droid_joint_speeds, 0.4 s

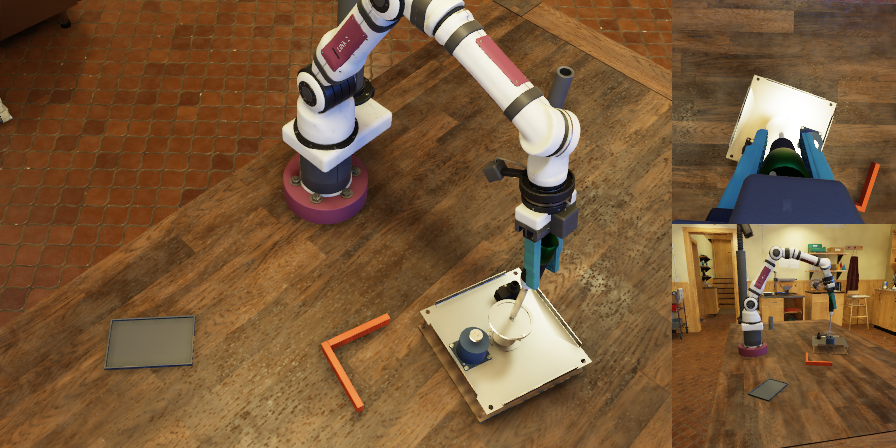R joints 4 23 85 -18 67 -18, 483 -31 1022, 26 -2 -96, -7 -100 0, 34. Camera 673 -657 1880, -42 44 -79, 70 71 2

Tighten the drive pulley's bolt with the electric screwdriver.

[0.00, 0.00, 0.03, 0.01, -0.04, 0.01, 1.00]
